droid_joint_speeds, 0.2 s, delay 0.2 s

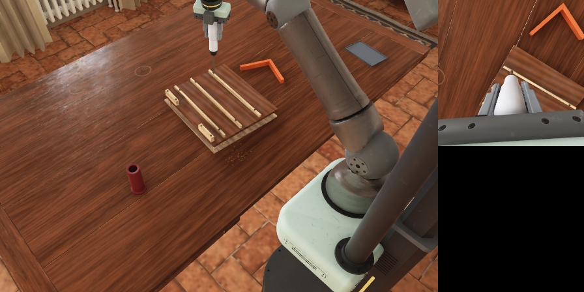R joints 1 48 -14 59 6 70 49, 708 -106 220, 6 -10 -99, -87 -50 0, 34. Torso joints 488. Base. Camera -118 625 963, 47 -43 -77, -68 -74 0

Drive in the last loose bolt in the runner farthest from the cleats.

[0.00, 0.00, 0.00, 0.02, 0.00, -0.02, -0.01, 0.78, 0.000, 0.000, 0.000, 0.00]
